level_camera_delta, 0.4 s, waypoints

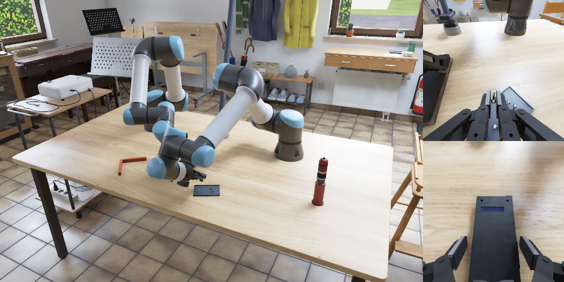R -145 778 1386, 27 82 51, 89 0 -46, 85. L -61 746 1194, 54 53 65, 77 -1 -63, 8. Camera 819, -1 44 90, 100 2 0

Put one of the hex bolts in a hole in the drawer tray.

R500508500500500500501 L520460550476497516497
